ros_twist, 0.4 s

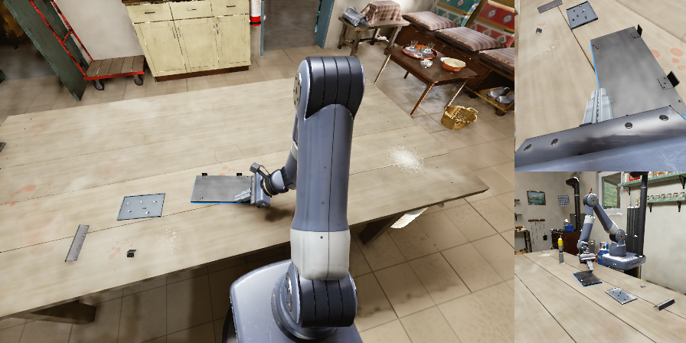R 420 95 31, 22 76 -62, 97 -26 3, 1. Base. Camera 14 134 689, 60 -16 -78, -25 -97 0

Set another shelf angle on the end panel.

twist: {linear: {x: 0.001, y: 0.001, z: -0.006}, angular: {x: 0.00, y: 0.00, z: 0.00}}
gripper: {position: 0.000}
cmd_vel: {linear: {x: 0.000, y: 0.000}, angular: {z: 0.000}}
